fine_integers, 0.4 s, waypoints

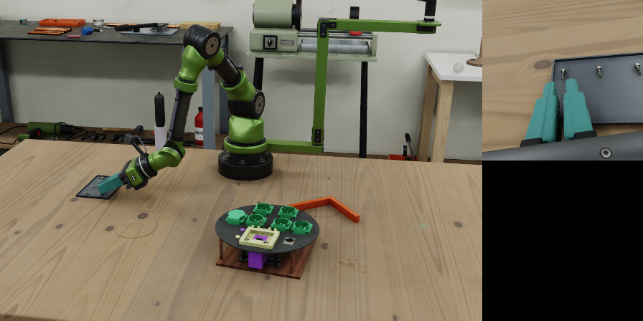R 255 -359 790, 8 -88 -47, -100 -9 0, 10. Camera 1726 242 1466, -92 -14 -36, -15 99 1
25479,-35861,78977,16415,-14960,9829,1039

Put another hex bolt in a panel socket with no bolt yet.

25453,-36168,78284,16460,-14942,9874,1039
